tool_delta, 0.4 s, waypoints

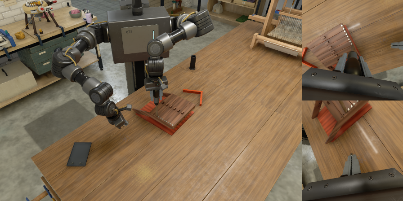R -159 889 830, 32 87 37, 46 20 -86, 2. L 7 794 917, 1 100 0, -98 1 -17, 35. Base. Camera 1008, -2 66 75, 100 3 0

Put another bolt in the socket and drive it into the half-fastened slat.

R595530530507523477498 L500500504499499501490 B500500500
